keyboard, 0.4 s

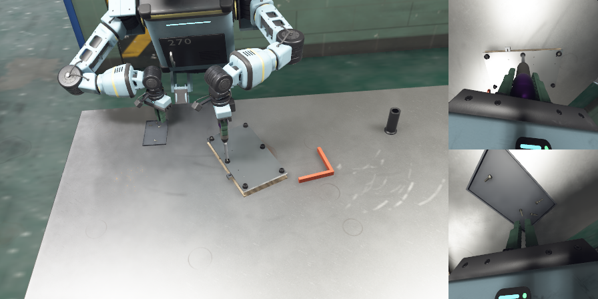R -356 1251 1442, 0 100 0, -83 0 56, 9. L -85 1085 1182, 0 100 0, -19 0 98, 34. Base. Camera 1287, -5 71 70, 100 8 0

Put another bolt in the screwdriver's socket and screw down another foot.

L> f6 x34
